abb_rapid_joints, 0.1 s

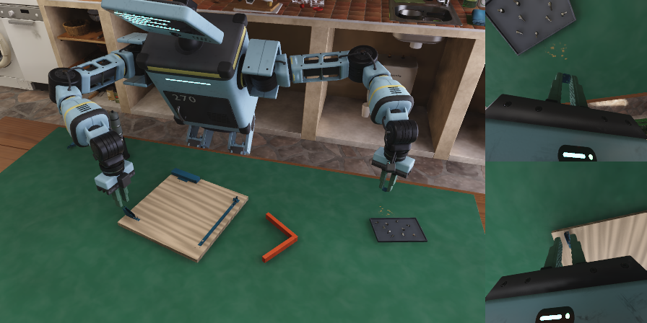R joints 129 17 -107 79 -80 76 -17, 576 -78 77, 1 0 -100, -97 22 -1, 17. L joints 86 108 -74 86 -78 73 -45, 282 714 76, 0 0 -100, -40 -92 0, 15. Torso joints 347. Base. Camera 1306 541 889, -76 -23 -60, -28 96 -1
T_ROB_R: MoveAbsJ [128.6,17.1,-107.3,79.4,-80.3,76.3,-16.9], vmax, fine, tool0;
T_ROB_R: g_MoveTo 17.1;
T_ROB_L: MoveAbsJ [85.7,107.8,-73.9,86.4,-78.0,72.9,-45.0], vmax, fine, tool0;
T_ROB_L: g_MoveTo 15.4;
Set_torso [347.1];
Set_base [0.0,0.0,0.0];

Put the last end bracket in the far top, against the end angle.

T_ROB_R: MoveAbsJ [128.7,17.2,-107.3,79.5,-80.3,76.3,-16.9], vmax, fine, tool0;
T_ROB_L: MoveAbsJ [84.8,105.9,-70.5,92.4,-80.6,74.0,-42.9], vmax, fine, tool0;
T_ROB_L: g_MoveTo 11.8;
